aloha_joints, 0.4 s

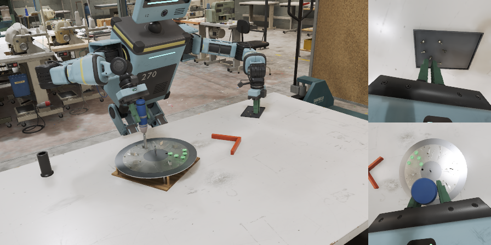R joints 124 79 -87 121 -107 74 -135, 517 -387 185, 50 0 -87, 0 -100 0, 34. L joints 107 45 -86 89 -100 84 -122, 563 271 27, 1 0 -100, -22 98 0, 9. Torso joints 355. Base. Camera 1489 -1026 645, -69 60 -39, 67 74 -6
[1.874, 0.781, -1.499, 1.561, -1.738, 1.474, -2.138, 0.08, 2.171, 1.372, -1.517, 2.115, -1.866, 1.286, -2.359, 0.31, 0.355, 0.000, 0.000, 0.000]

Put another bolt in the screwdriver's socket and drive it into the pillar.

[1.874, 0.780, -1.499, 1.559, -1.737, 1.474, -2.139, 0.08, 2.161, 1.375, -1.523, 2.114, -1.875, 1.271, -2.358, 0.00, 0.355, 0.000, 0.000, 0.000]
